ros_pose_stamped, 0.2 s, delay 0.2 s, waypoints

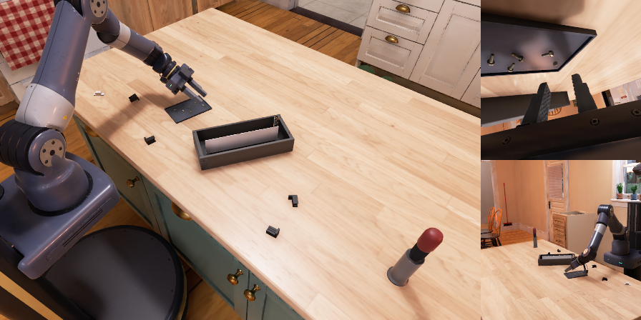R 609 -58 44, 18 -75 -63, 97 23 1, 33. Base. Camera -132 -682 748, 58 35 -74, 53 -85 0
pose: {position: {x: 0.6093, y: -0.0582, z: 0.0439}, orientation: {x: 0.563, y: 0.707, z: -0.263, w: 0.337}}
gripper: {position: 0.0333}
base: {forward: 0.0000, left: 0.0000, turn_left: 0.000}

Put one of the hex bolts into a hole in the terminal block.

pose: {position: {x: 0.6096, y: -0.0582, z: 0.0420}, orientation: {x: 0.563, y: 0.707, z: -0.263, w: 0.337}}
gripper: {position: 0.0123}
base: {forward: 0.0000, left: 0.0001, turn_left: 0.000}
